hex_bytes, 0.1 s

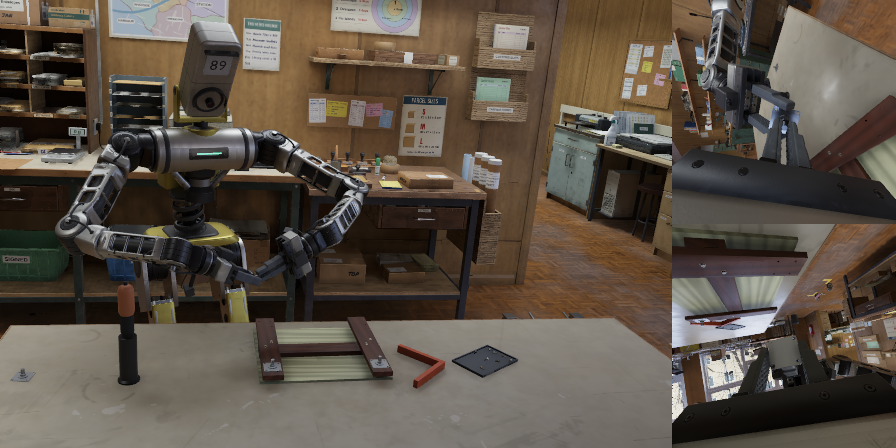R -173 576 1473, 77 43 47, -52 0 85, 39. L -148 570 1486, -77 41 -48, 35 91 21, 8. Base. Camera 1515, 2 28 96, 100 -6 0

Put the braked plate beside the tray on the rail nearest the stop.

8008008007F97FB7FC7D3800800800800800800FFB800800800
